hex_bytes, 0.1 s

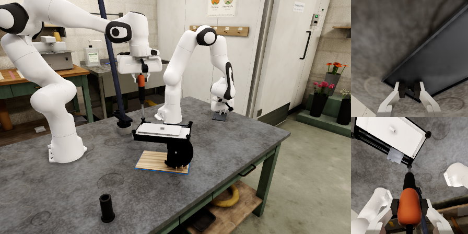R -159 242 976, 1 100 -3, -94 0 -35, 34. L 379 633 1519, 0 100 0, -89 0 -45, 14. Camera 649, 1 41 91, 100 -2 0

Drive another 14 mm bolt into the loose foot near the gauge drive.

800800800800800800FF8800800800800800800D47
